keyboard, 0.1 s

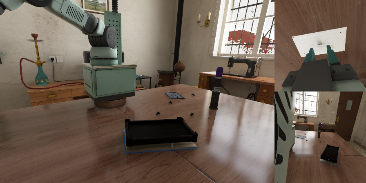R -514 254 351, 0 100 0, -41 0 91, 44. Camera 307, 0 27 96, 100 -2 0

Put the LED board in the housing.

> f6 x3
